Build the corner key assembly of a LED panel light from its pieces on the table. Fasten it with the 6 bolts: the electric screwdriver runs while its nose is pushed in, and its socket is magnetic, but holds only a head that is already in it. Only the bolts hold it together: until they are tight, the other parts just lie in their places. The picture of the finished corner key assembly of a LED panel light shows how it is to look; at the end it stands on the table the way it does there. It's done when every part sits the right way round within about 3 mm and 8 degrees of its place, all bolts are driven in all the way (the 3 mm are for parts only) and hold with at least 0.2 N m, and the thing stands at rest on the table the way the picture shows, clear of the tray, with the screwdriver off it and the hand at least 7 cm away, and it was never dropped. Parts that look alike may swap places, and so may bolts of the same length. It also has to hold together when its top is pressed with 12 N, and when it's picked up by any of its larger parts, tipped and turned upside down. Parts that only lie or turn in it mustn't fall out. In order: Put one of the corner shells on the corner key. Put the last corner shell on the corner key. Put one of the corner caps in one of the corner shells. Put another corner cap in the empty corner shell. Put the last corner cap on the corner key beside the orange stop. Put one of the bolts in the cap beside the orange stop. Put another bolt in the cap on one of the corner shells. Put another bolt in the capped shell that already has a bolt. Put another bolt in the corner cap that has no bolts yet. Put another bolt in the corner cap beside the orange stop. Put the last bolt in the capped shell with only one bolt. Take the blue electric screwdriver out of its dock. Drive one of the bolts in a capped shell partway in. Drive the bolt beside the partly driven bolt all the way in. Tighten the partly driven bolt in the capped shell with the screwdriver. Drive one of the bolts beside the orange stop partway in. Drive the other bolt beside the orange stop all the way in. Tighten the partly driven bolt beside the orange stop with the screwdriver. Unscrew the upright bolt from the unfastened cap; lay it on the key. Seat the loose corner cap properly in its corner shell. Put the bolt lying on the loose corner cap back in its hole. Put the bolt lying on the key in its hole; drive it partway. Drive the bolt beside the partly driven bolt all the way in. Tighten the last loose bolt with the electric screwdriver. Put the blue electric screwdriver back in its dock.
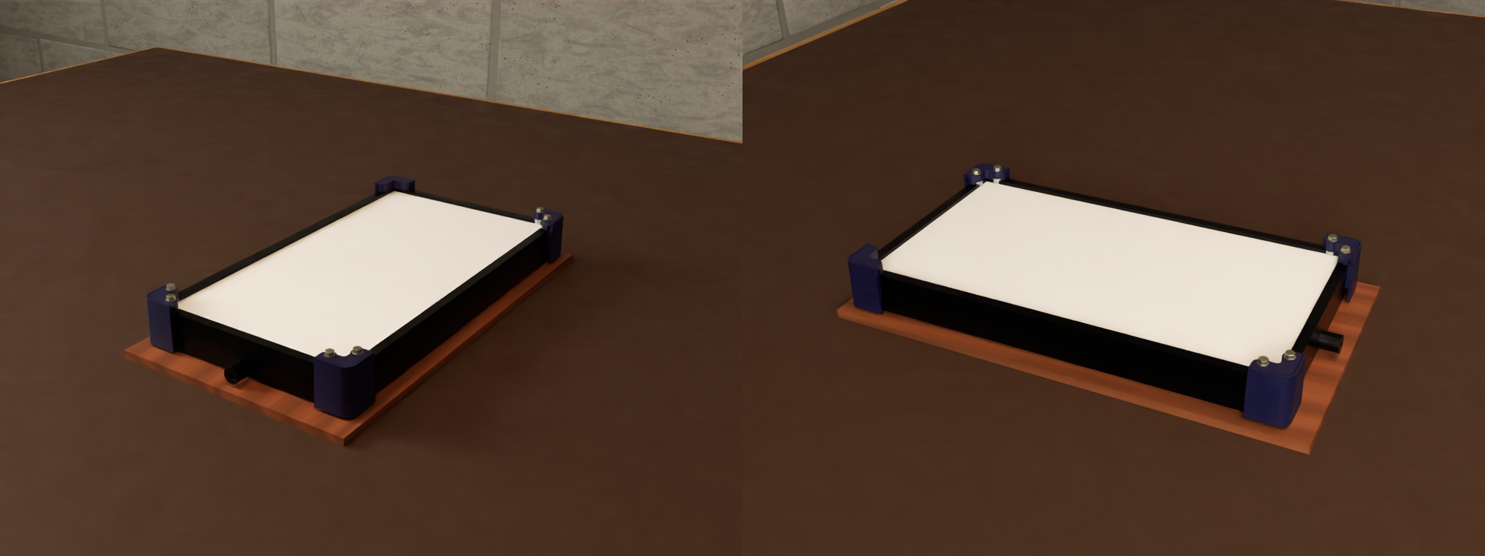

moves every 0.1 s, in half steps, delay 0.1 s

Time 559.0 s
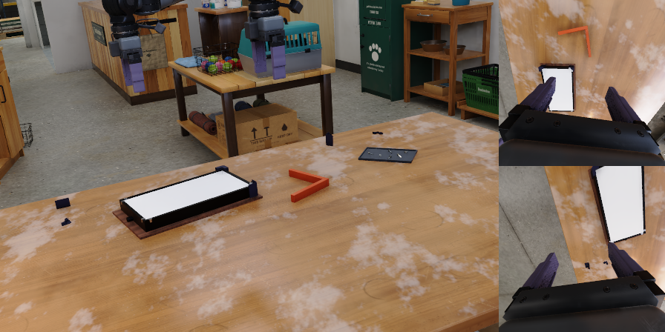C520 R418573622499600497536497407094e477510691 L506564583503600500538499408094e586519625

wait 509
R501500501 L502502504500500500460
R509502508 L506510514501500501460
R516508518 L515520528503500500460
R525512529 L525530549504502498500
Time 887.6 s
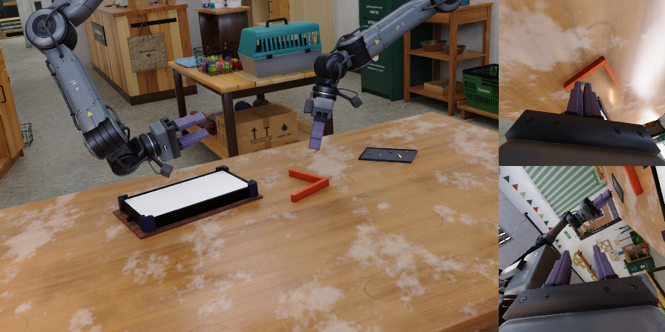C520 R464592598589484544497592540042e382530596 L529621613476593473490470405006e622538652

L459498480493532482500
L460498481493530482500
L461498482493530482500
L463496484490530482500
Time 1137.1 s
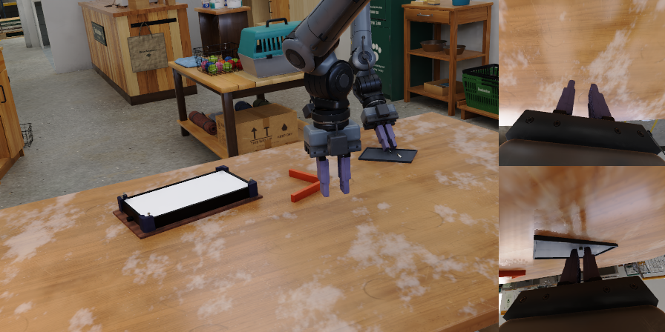C520 R588639645518568429598496520012e582516717 L532606505501600501599498515028e548495447

R501500499500500500508
hold
hold
R500500500500500500508
R500500500500500500508
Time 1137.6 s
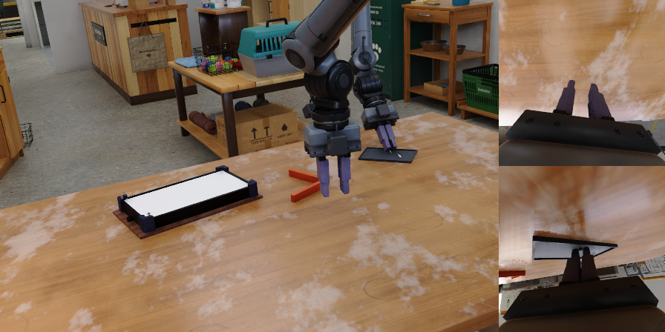C520 R588639645518568429598496520010e582516717 L532606505501600501599498515028e548495447

hold
hold
R500500500500500500497
hold
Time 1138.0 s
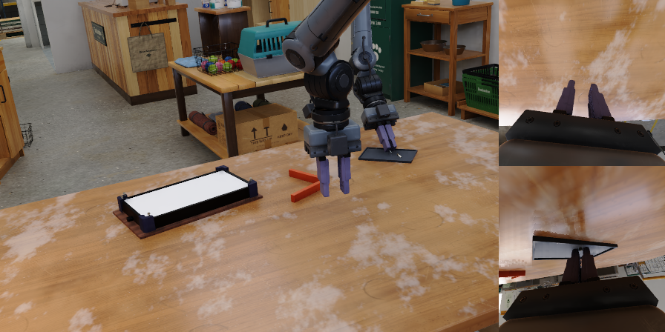C520 R588639645518568429598496520007e582516717 L532606505501600501599498515028e548495447

hold
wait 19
R500492500
R501476499
R494458497502498504500
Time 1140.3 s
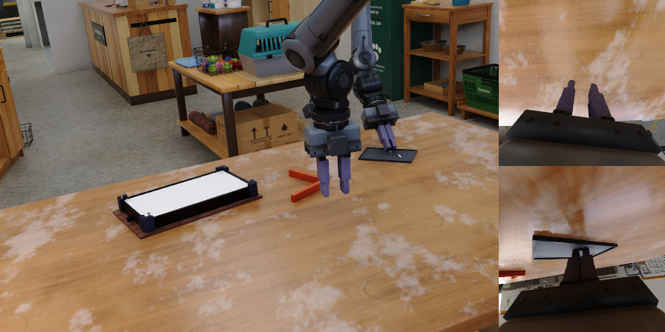C520 R588637645518568429598496520006e582514718 L532606505501600501599498515028e548495447

R484442493504498507500
R469446484509496514500
R454470473515492522500
R446488464516490527500
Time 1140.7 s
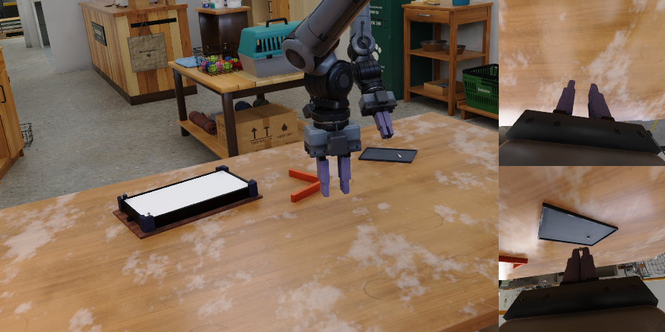C520 R583627642514573433597503523006e582505721 L532607505501600502599498515028e548495447

R441492463518490528500
R438492463520492528500
R436494460523492528500
R434496459523492528500
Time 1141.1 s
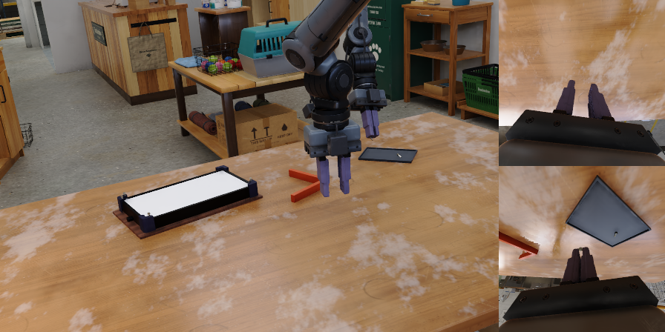C520 R570625634501584445593519531006e581508720 L532607505501600501599498515028e548495447

R434494462523494525500
R433492463523494525500
R431494459526494525500
R430498455527496523500
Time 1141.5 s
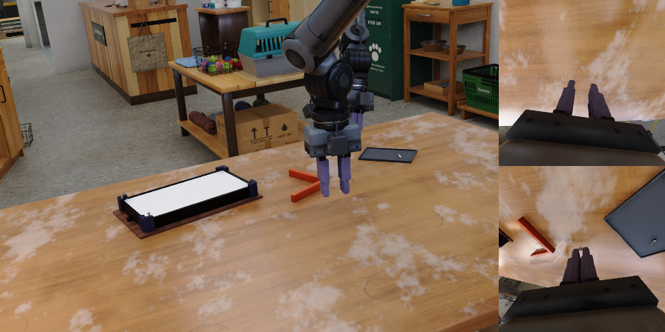C520 R555623626487591461586530541006e578517715 L532607505501600501599498515028e548495447

R427498455529498522500e472564457
R424498458529498522500
R421496458530500521500
R421494455531502516500
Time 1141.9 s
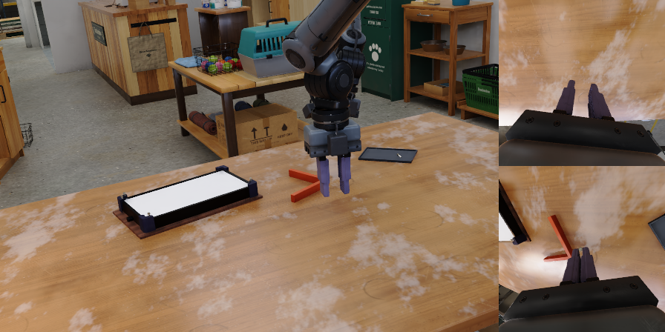C520 R539623616472594481580534550006e572532704 L532606505501600501599499515028e548495447

R420490451533502515500
R417490451533502512500
R420492451533504509500
R420494451535506506500
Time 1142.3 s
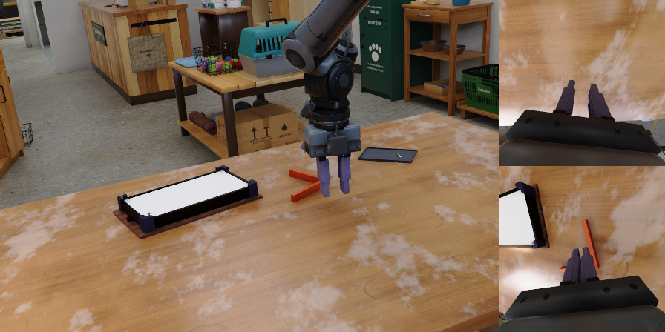C520 R521621605462593505577529556006e559544686 L532606505501600501599499515028e548495447

R418492449534506502500
R418494447531506499500
R420496448531508497500
R421498449530508492500
